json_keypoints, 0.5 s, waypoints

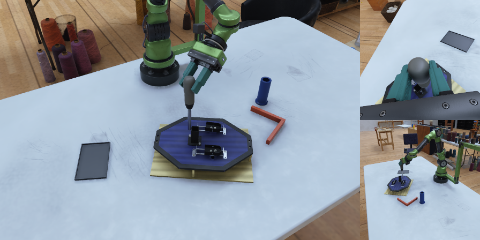R 415 -101 246, 29 -77 -57, -94 -34 -3, 34. Camera 1015 -469 768, -64 36 -68, 49 87 -1
{"arm": {"points": [379.4, -9.1, 315.0, 440.0, -92.1, 247.3, 389.2, -110.3, 245.6]}}

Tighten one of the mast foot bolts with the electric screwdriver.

{"arm": {"points": [380.2, -11.0, 310.9, 424.4, -99.7, 242.5, 405.5, -106.3, 241.9]}}
